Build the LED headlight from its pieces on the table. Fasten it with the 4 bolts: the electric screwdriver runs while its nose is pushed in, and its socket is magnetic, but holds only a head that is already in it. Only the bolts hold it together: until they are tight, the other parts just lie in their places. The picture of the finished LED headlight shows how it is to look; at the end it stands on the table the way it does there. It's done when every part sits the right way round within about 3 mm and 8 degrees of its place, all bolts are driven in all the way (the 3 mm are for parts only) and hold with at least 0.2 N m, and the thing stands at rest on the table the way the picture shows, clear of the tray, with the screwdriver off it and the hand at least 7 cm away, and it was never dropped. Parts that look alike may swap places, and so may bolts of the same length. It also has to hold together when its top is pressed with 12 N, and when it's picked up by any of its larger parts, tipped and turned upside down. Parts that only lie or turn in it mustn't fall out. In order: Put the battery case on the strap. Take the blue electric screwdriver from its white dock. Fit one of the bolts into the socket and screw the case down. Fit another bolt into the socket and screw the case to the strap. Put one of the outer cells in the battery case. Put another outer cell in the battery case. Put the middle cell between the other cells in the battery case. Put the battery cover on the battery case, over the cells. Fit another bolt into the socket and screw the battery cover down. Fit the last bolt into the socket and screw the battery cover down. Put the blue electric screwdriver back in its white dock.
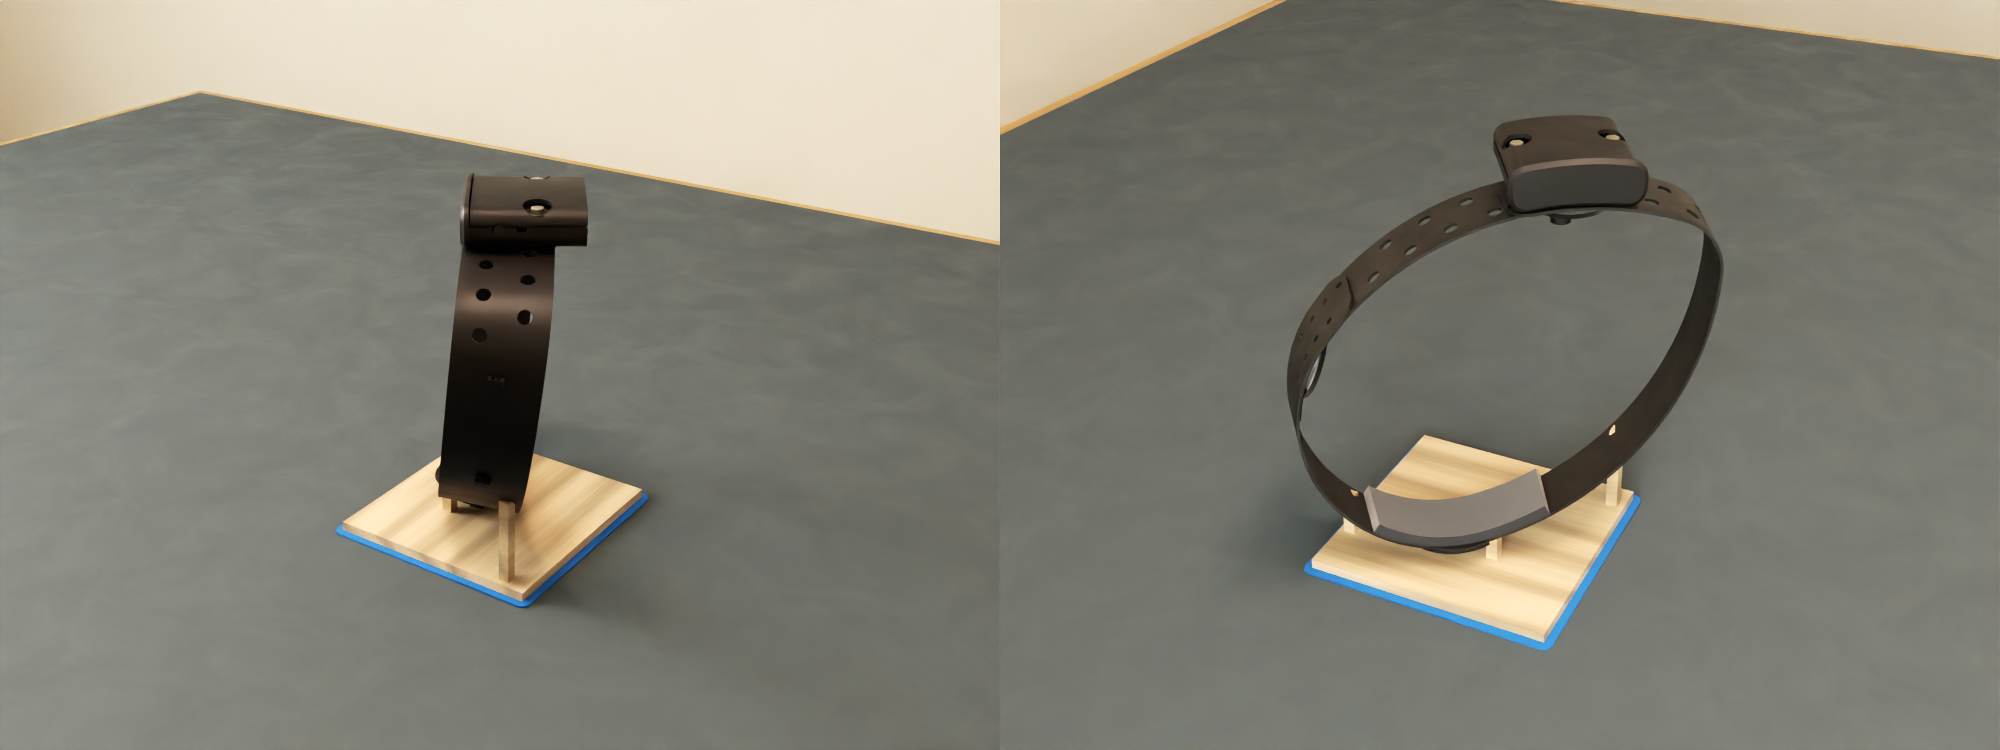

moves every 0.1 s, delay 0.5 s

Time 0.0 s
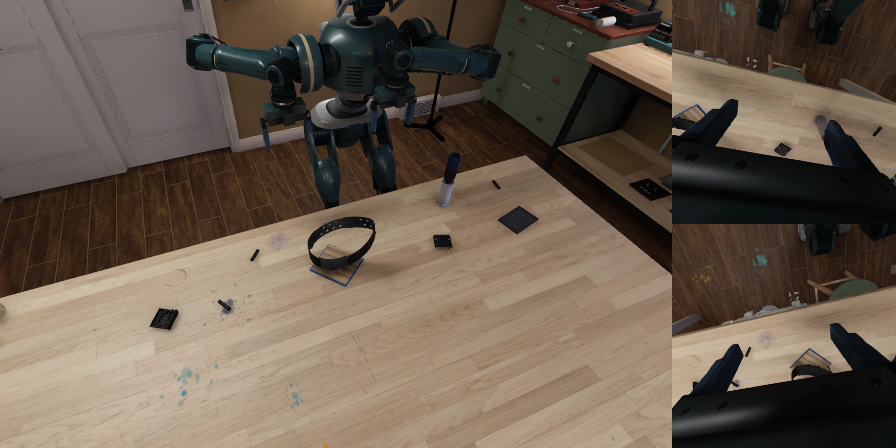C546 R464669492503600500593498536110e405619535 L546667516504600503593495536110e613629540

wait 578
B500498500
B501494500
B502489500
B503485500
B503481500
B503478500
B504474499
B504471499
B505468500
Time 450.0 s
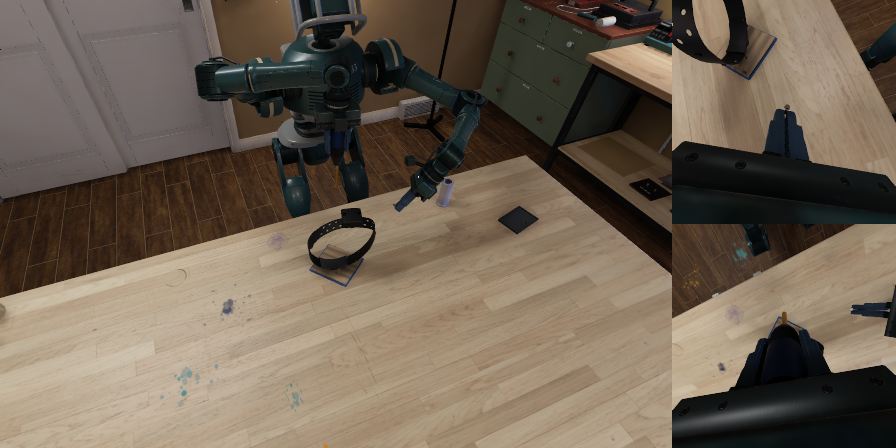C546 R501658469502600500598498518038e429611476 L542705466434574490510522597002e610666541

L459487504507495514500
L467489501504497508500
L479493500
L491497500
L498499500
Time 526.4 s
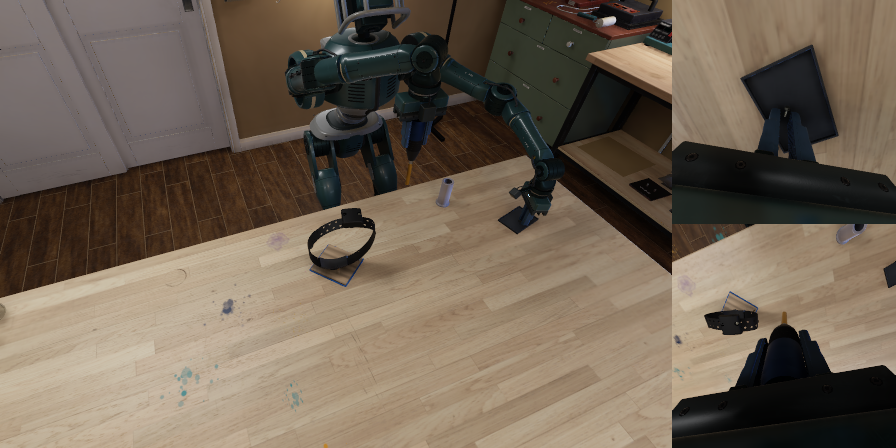C546 R547640451503600500596498526038e490612489 L657733477499600505502495600011e637660545

hold
hold
hold
L500500500500500500497
hold
hold
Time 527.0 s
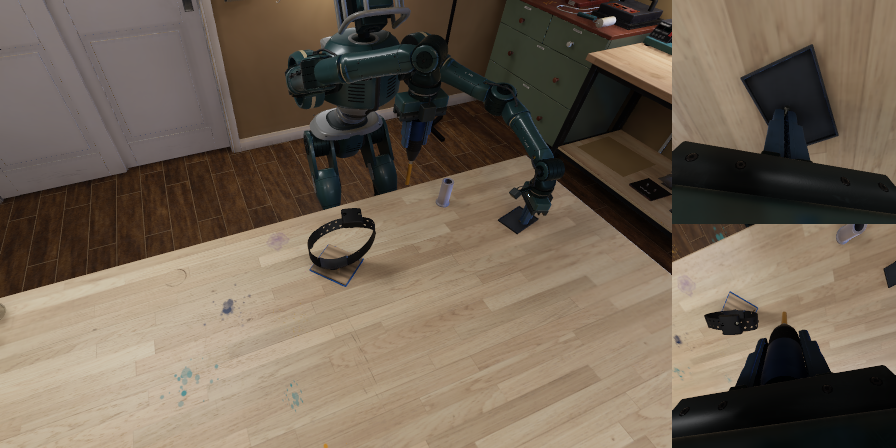C546 R547640451503600500596498526038e490612489 L657733477499600505502495600002e637660545

L500500501500500500505
hold
L500500500
hold
hold
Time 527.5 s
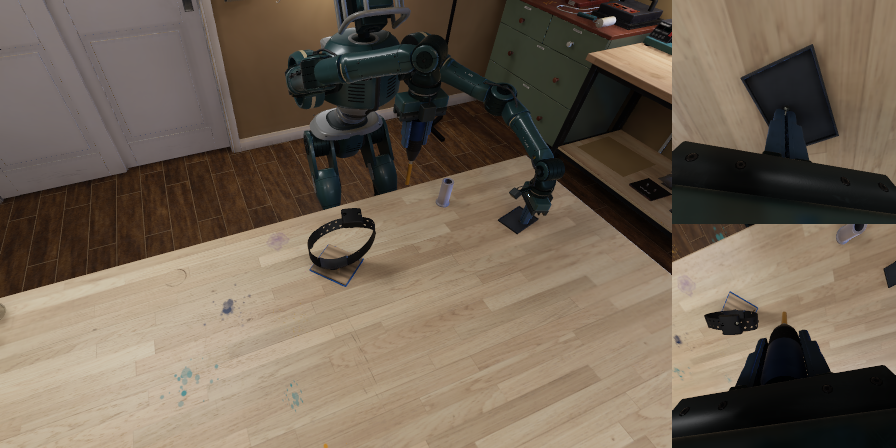C546 R547640451503600500596498526038e490612489 L657733477499600505502495600001e637660545

hold
hold
hold
hold
hold
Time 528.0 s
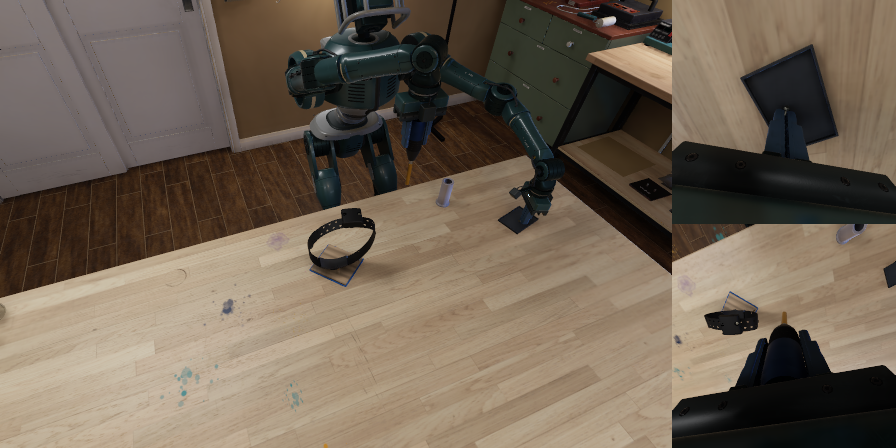C546 R547640451503600500596498526038e490612489 L657733477499600505502495600002e637660545

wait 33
R503503502500501500500 L500498500
R510513507500503500500 L500492500
R518524513500505500500 L499484500
R523530516500506500500 L498475500500500501500
R525533517500506500500 L489473498500499505500
R525534517500507500500 L471478496499498513500
R522533514500506500500 L454486494498497520500
R515528510500504499500 L446490493498497523500
R508520506500502499500 L444492492498497525500
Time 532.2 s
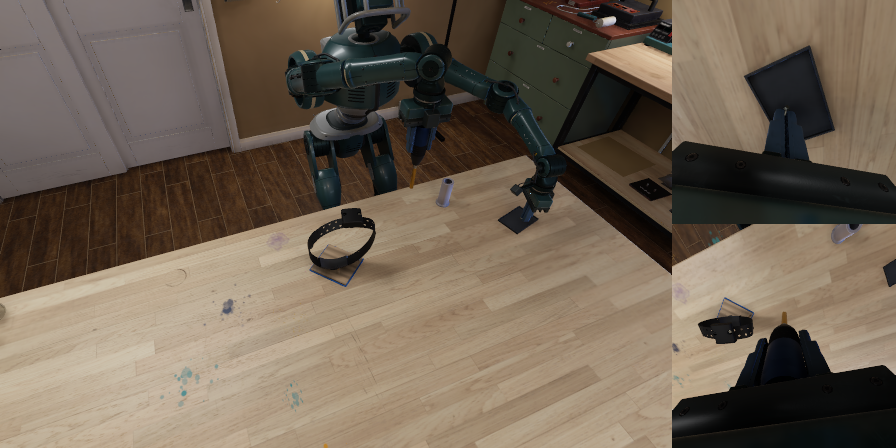C546 R553649456502600500598498520038e491616487 L656727477499600505502495600002e638657546

R503509502 L444493492497496525500
L445493492497496525500
L446492492497496526500
L445491492497497526500
L445490493497496525500
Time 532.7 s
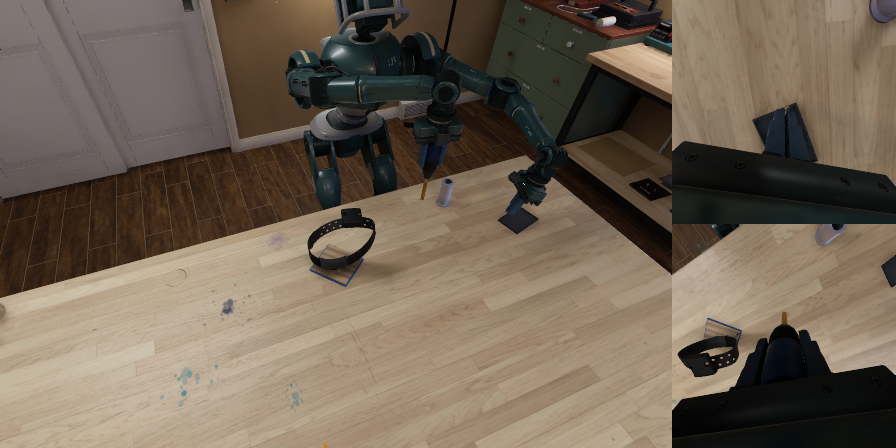C546 R563666462503600499599497512038e495622486 L634718474466594501498498600002e639658547

L445488493498496525500
L447488492498496525500
L447488492497497525500e491522500
L447488492497496525500
L451488492497496523500
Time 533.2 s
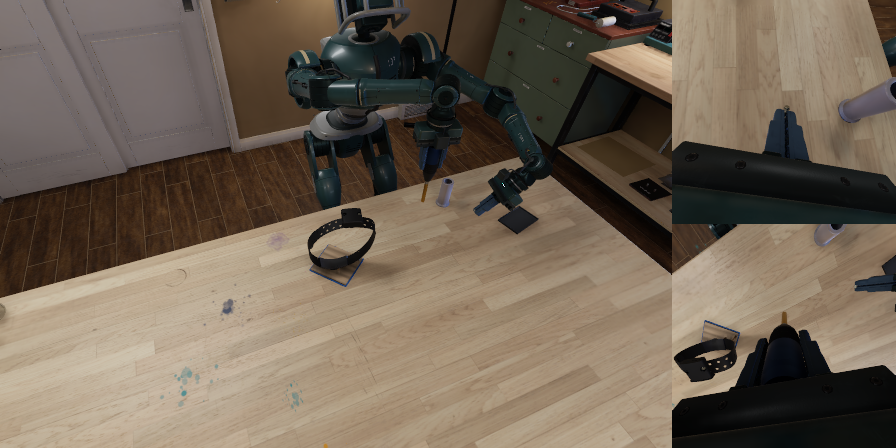C546 R563666462503600499599497511038e495623485 L605714470428569493491501600002e638667548

L458488493498497518500
L466488494499498513500
L473487495499499507500
L481490496
L490494498
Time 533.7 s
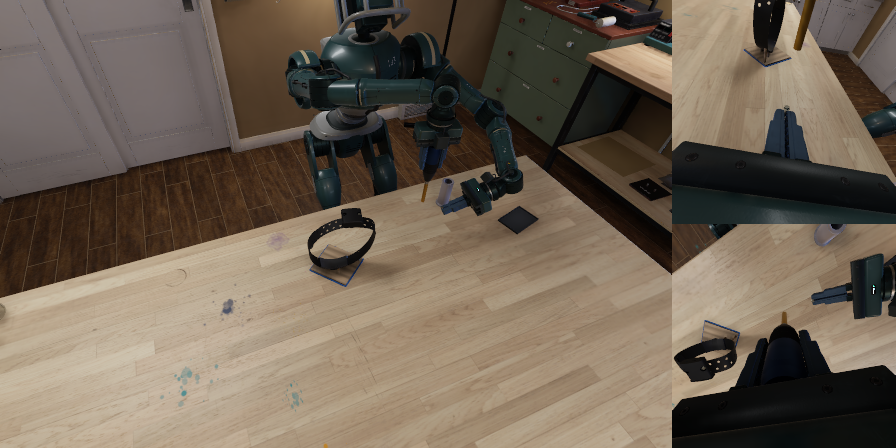C546 R563666462503600499599497511038e495623486 L578707465406531485485500599002e633679548

L498498499500500500500
hold
hold
hold
hold
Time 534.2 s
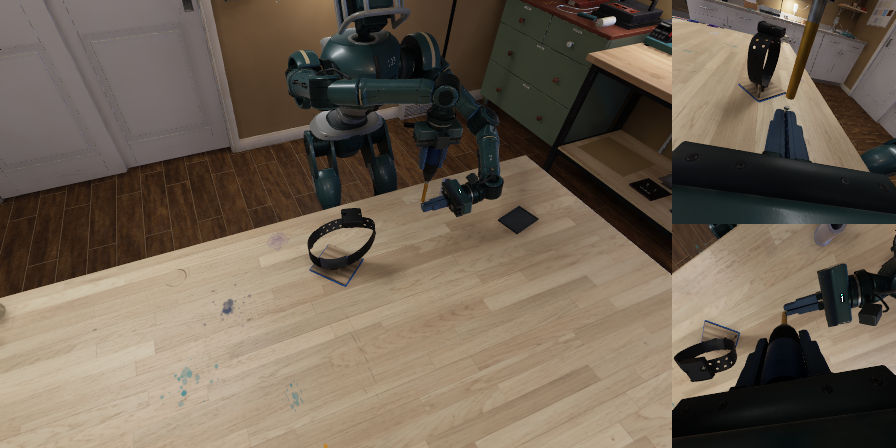C546 R563666462503600499599497511038e495623486 L565702463403519483483499599002e629683547

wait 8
R500500500
R500502500
R501503500
R501503500
R500502500
hold
hold
hold
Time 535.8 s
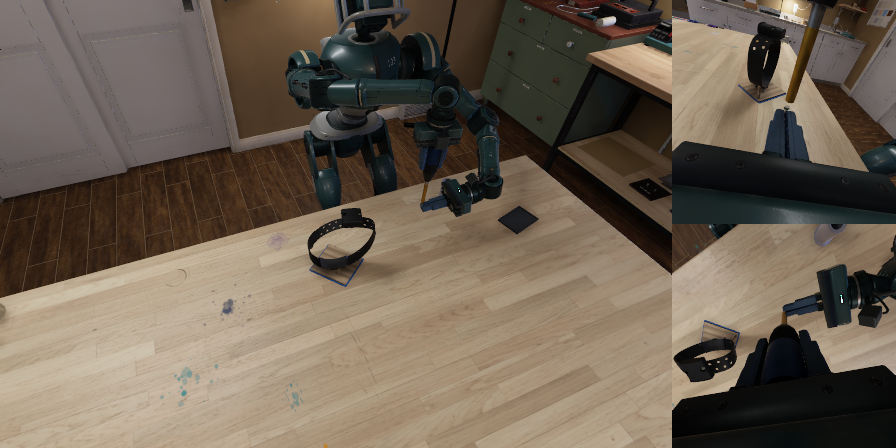C546 R563667462503600499599497511038e495623485 L565702463403519483483499599002e629683546

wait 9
R500500500
hold
R500501500
hold
R501500500
R501500499
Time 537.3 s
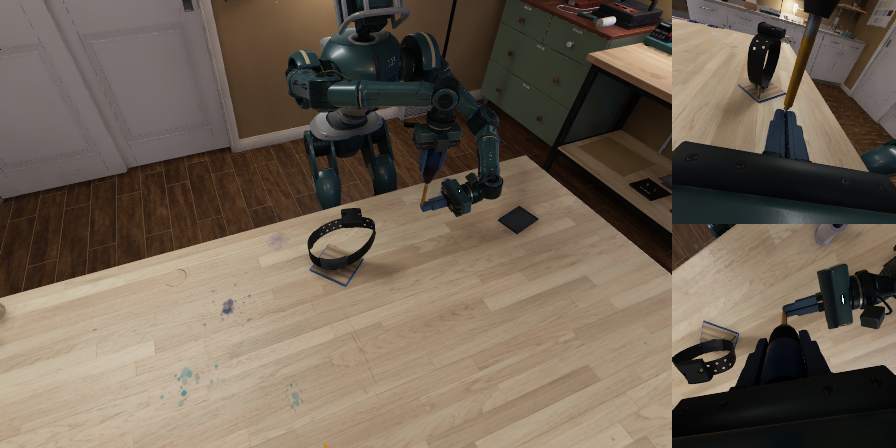C546 R563668462503600499599497511038e495624485 L565702463403519483483499599002e629683546

R501501500
hold
R501500501
R500500502
hold
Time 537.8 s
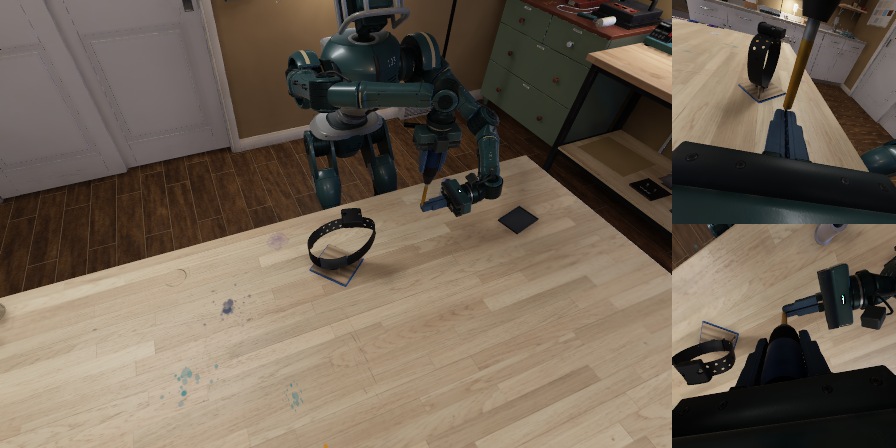C546 R564669462503600499599497511038e495624485 L565702463403519483483499599002e629683546

R499499501
R498500501
R498500500
R499500499
hold
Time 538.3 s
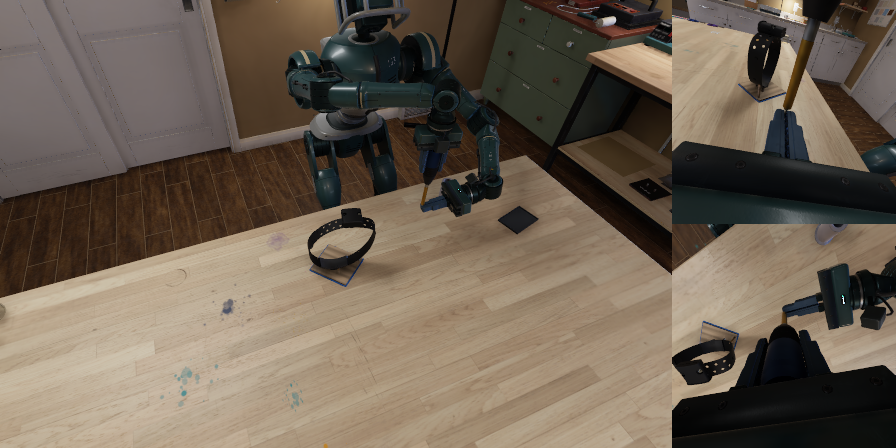C546 R564669462502600499599498511038e495624485 L565702463403519484483499599002e629683547

R501500499
R501500499500501501500
R501500500500504501500
R500500501500509500500
R500500501499514500500
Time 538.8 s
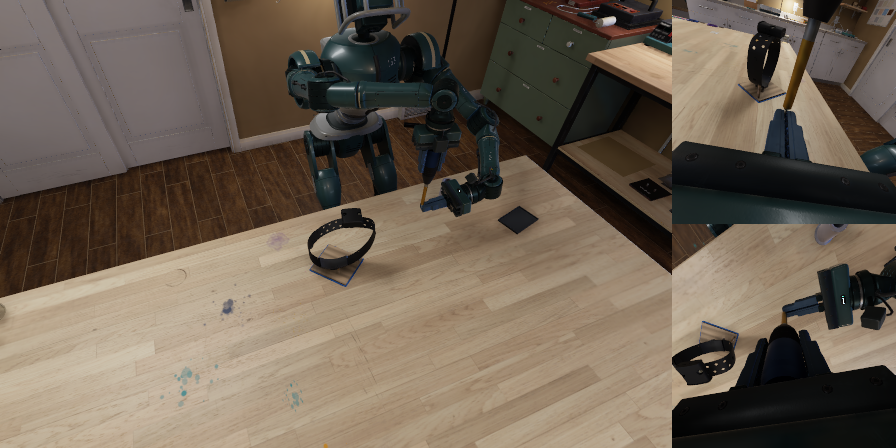C546 R563669462503600499599497511038e494624485 L565702463403519483483499599002e629683546

R500499501500518500500
R501499501500519500500
R501500500500520500500
R500500500500520500500
R500500500500520500500
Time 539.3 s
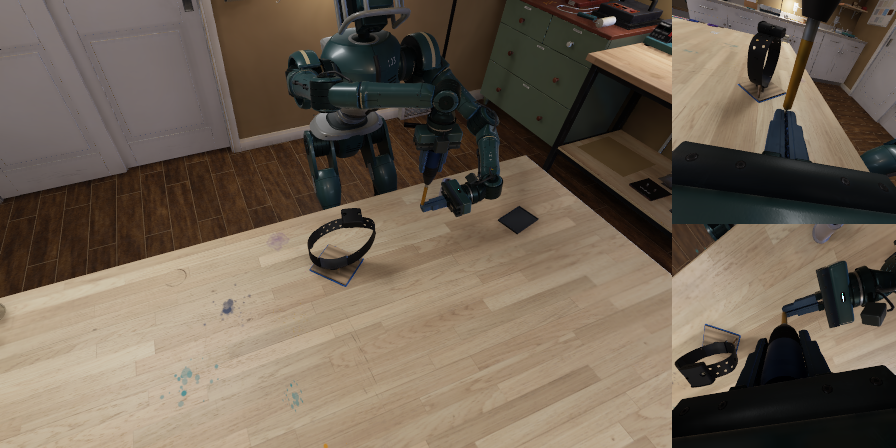C546 R564669462503600499600498502038e495624485 L565702463403519484483499599001e629683546

R500499500500517500500
R500499500500513500500
R500499501500508500500
hold
R500498500
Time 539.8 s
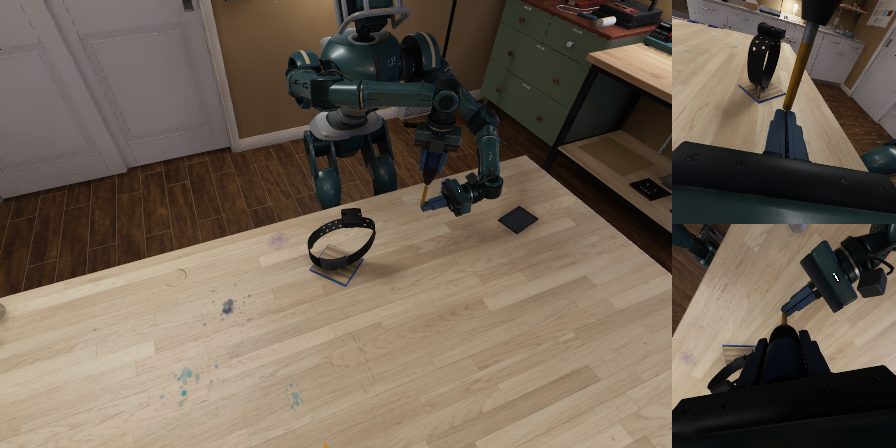C546 R564669463502600498594498467038e495623485 L565702463403519483483499599001e629683546

hold
hold
L500501501500500500514
L500501501500500500513
hold
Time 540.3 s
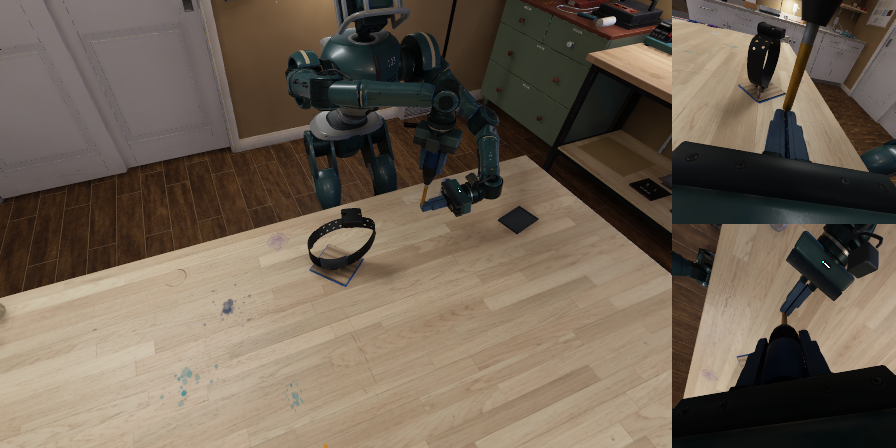C546 R565669463502600497588497452038e495623486 L565702463403519484483499599002e629683546

hold
hold
hold
hold
hold
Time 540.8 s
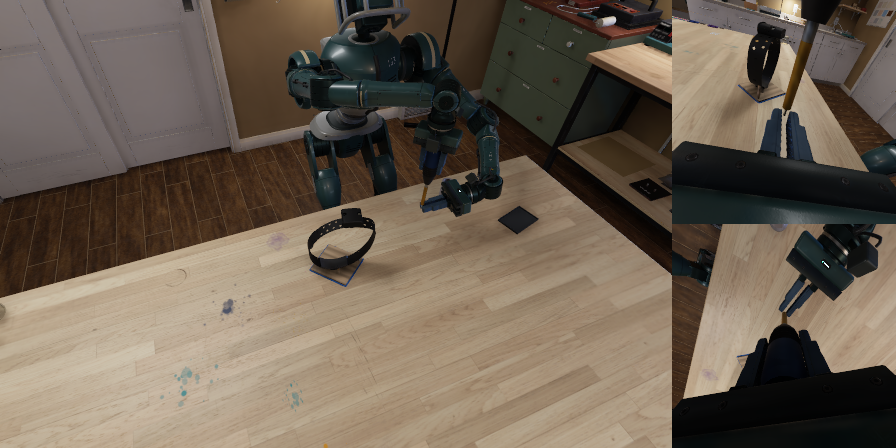C546 R565669463502600498588498452038e495623486 L565702463403519483483499599015e629683547

hold
hold
hold
hold
hold
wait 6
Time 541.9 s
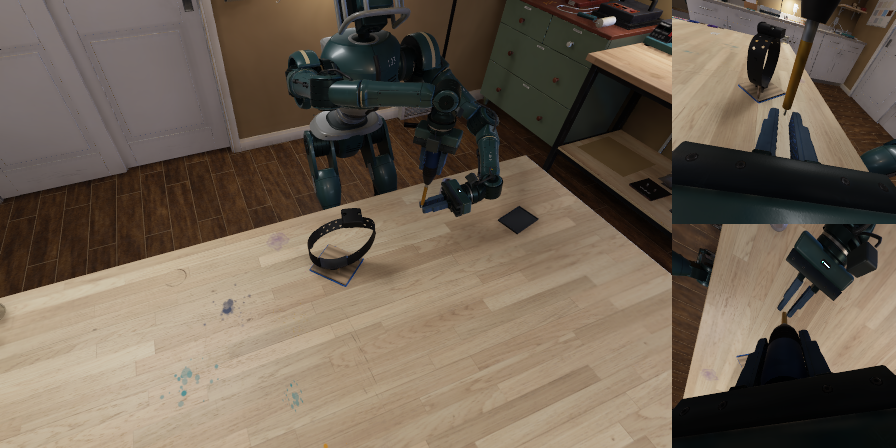C546 R565669463502600498588498452038e495623486 L565702463403519483483499599015e629683547

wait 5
R500498501
R500496501
R500494501
R500493500
R494490501500498500500 L505500501
R482484503500494500500 L517501503
R470478505500490500500 L515497500500499499495
R462473507500487500500 L495489490501497498500
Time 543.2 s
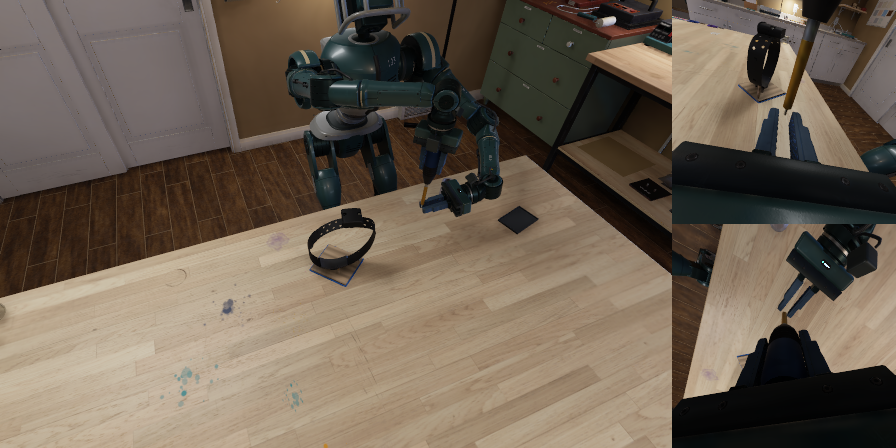C546 R565668463502600498588498452038e496622486 L565702463403519483483499599015e629683547

R457471506500485500500 L473481480501495497500
R455471503500484500500 L462477475501495496497
R454474498501484501500e461489504 L459475474501494496500
R453477490501483501500e463487507 L459476475501494496497
R454482482500483500500e467489508 L460477476501494496500
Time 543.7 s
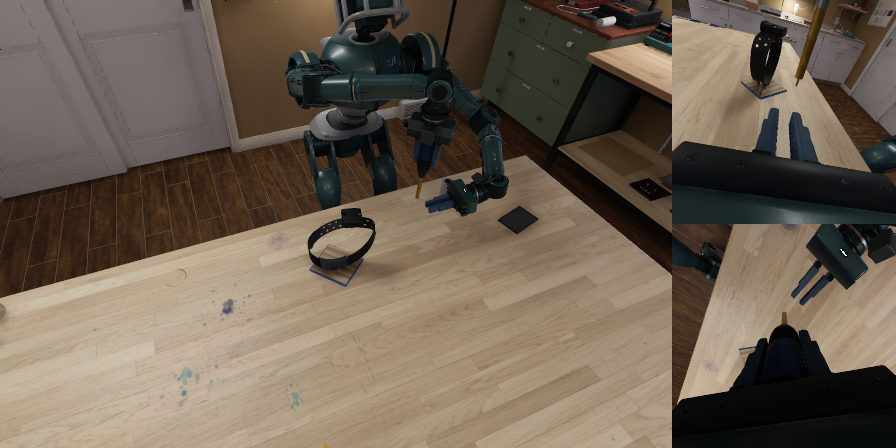C546 R556661465502600498592497462038e484618485 L570701463404519482482499598010e630681547

R456487473500483500500e473494507 L461478475501494496500
R460492467500484500500 L461480475501494496500
R463497463500484501500e487501502 L463485476501494496500
R464501462500485501500e491500502 L467493479
R465501464500486500500 L473502485500498499500
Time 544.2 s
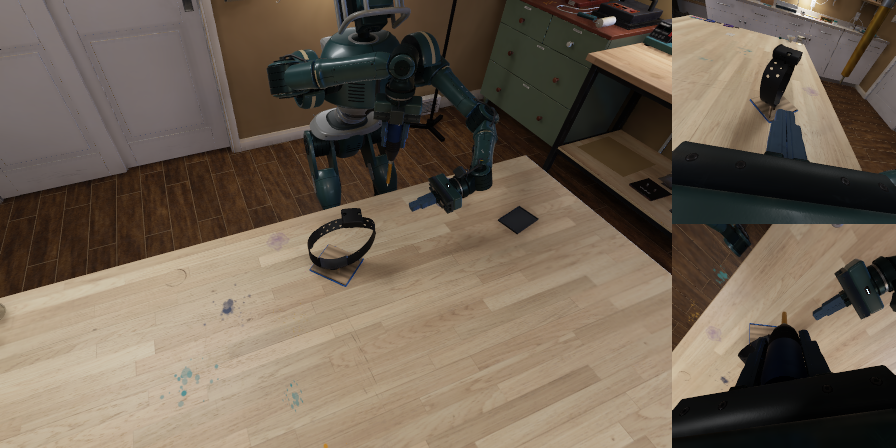C546 R532648463502600499600498490038e464613487 L550689450407526474472499596000e621673535

R471506471499489500500 L478510489500498499500
R484514483499493500500 L480514491
R495516493 L483513494
R499509498 L491507498
R500501500 L498502500
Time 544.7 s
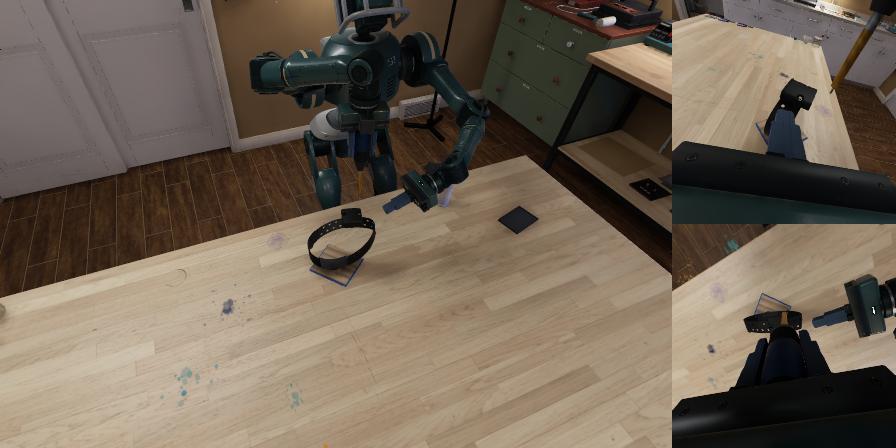C546 R511646444502600500598498519038e457614488 L530682438411532467465499594000e606666525

hold
hold
hold
L500501500
L500503500
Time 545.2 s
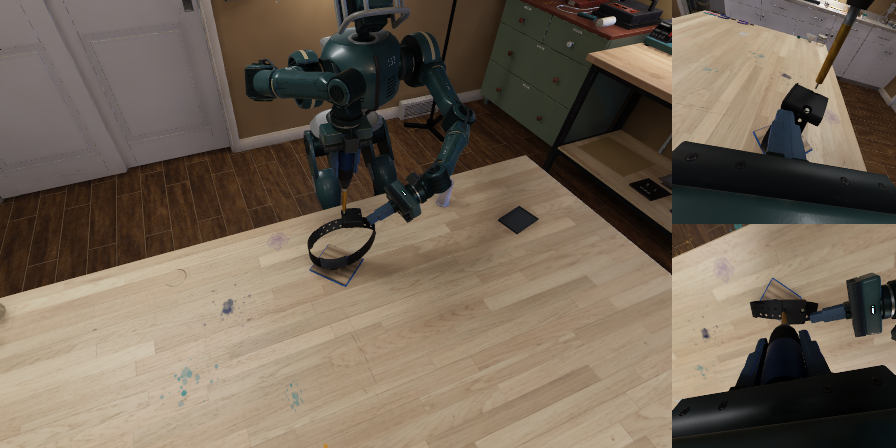C546 R504651437503600500596497527038e455617487 L522687434412533466463499593000e599667523

L500504500
L500503500
L500502500
L499503500
L500500500
hold
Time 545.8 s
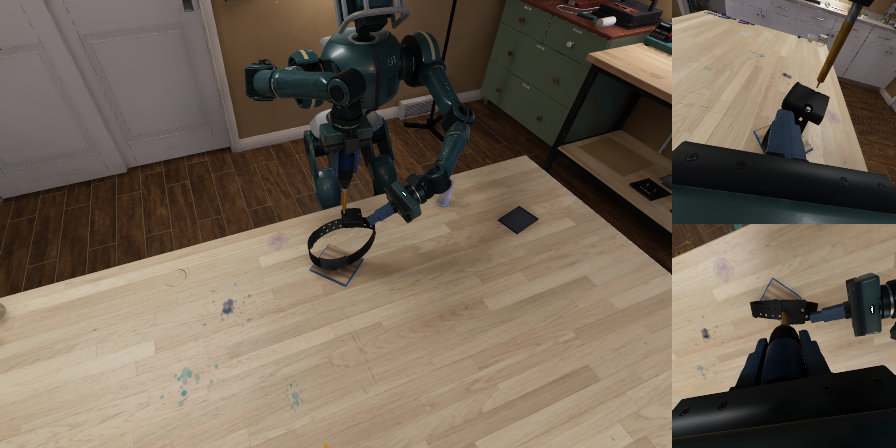C546 R505651437503600500596497527038e455617487 L522688434412533465463499593000e598668524

hold
hold
hold
hold
L499500500
hold
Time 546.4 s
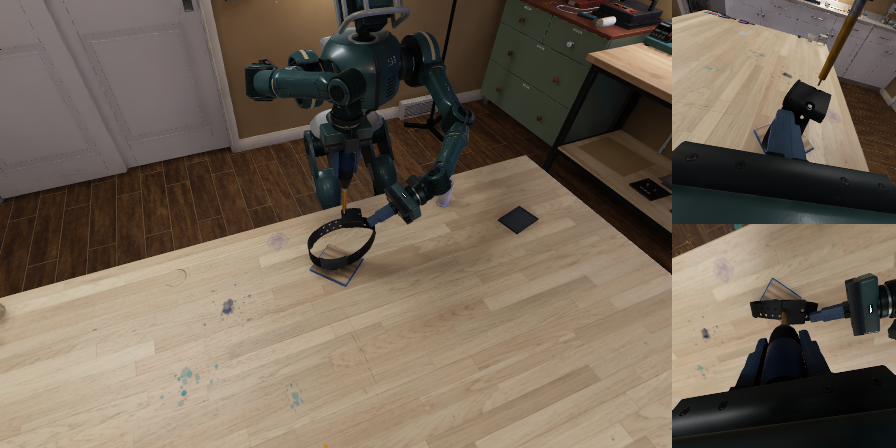C546 R505651437503600500596497527038e455617487 L522689434412533465463499593000e598668524

L499501501
hold
hold
hold
hold
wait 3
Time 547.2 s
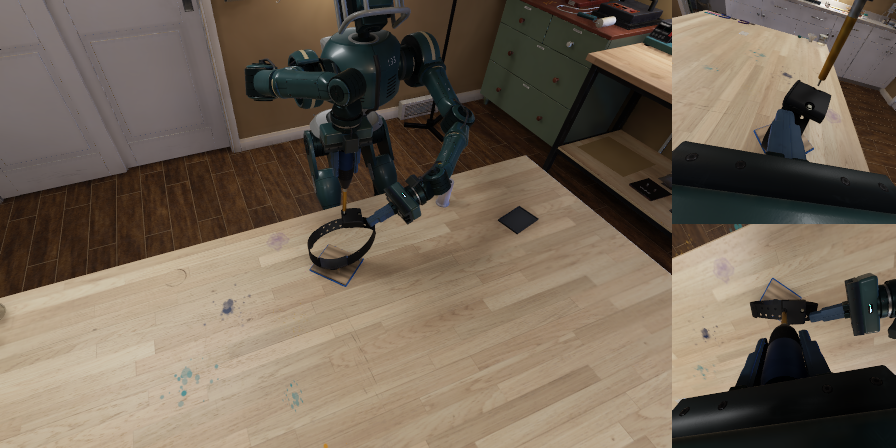C546 R505651437503600500596497527038e455617487 L522689434412533465463499593000e598668524

hold
hold
hold
hold
hold
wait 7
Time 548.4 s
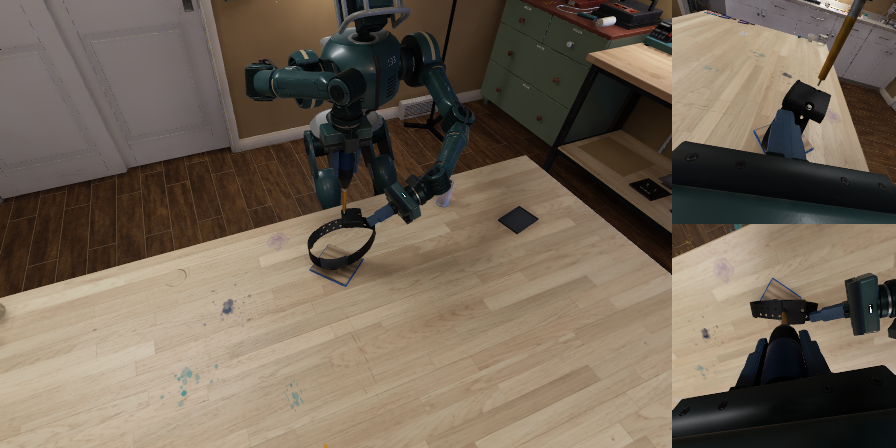C546 R505651437503600500596497527038e455617487 L522689434412533465463499593000e598668524

hold
hold
hold
hold
hold
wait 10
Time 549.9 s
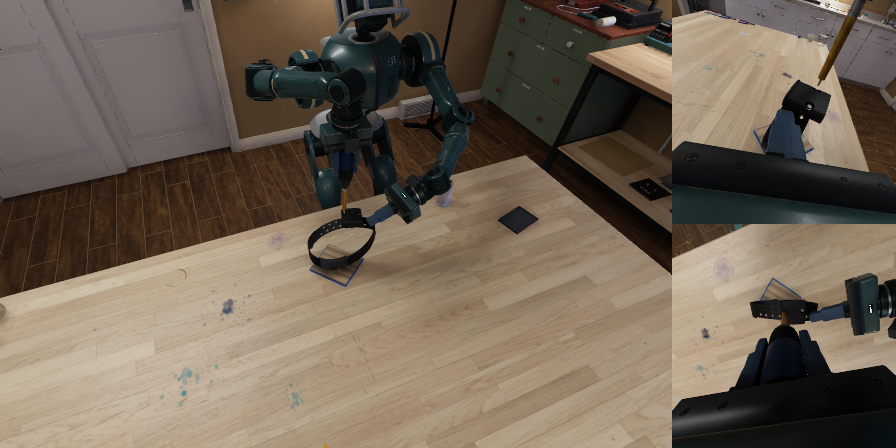C546 R505651437503600500596497527038e455617487 L522689434412533465463499593000e598668524

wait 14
R500501501
R500502501
R500502501
R500501501
hold
